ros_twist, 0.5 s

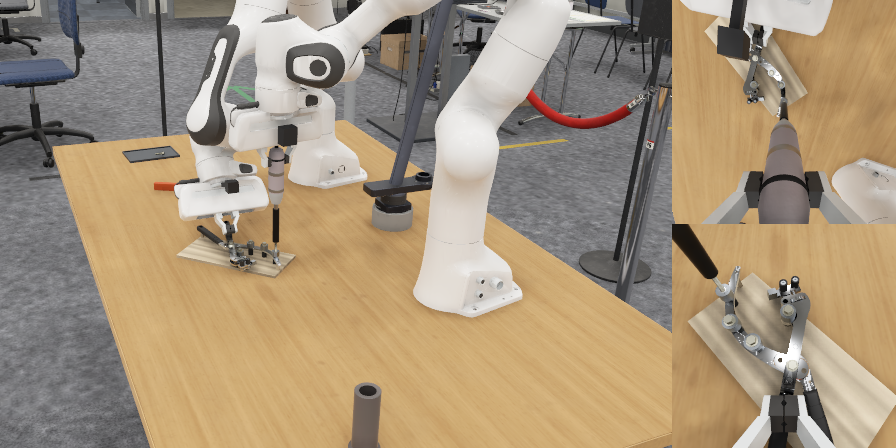R 413 1 810, 0 65 -76, 100 0 0, 1. L 346 118 1005, 0 -2 -100, -98 -18 0, 32. Camera 856 1510 1522, -39 -83 -41, -91 41 4

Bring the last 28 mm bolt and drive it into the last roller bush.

right_twist: {linear: {x: 0.000, y: 0.000, z: 0.000}, angular: {x: 0.00, y: 0.00, z: 0.00}}
right_gripper: {position: 0.006}
left_twist: {linear: {x: 0.001, y: 0.001, z: -0.012}, angular: {x: 0.00, y: 0.00, z: 0.00}}
left_gripper: {position: 0.000}
